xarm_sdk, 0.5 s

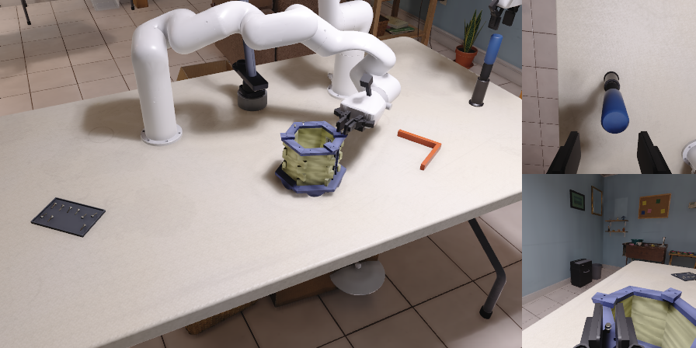R 450 66 917, 50 -87 4, -87 -50 3, 12. L 305 697 1045, 0 0 -100, 10 -99 0, 56. Camera 1307 -566 1572, -72 33 -62, 42 91 0
right.set_servo_cartesian([449.6, 65.7, 917.3, 31.2, -87.2, 88.5])
right.set_gripper_position(117)
left.set_servo_cartesian([305.1, 697.5, 1044.6, -179.9, 0.0, 5.8])
left.set_gripper_position(532)

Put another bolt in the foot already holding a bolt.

right.set_servo_cartesian([451.5, 62.4, 939.9, 41.8, -87.3, 78.0])
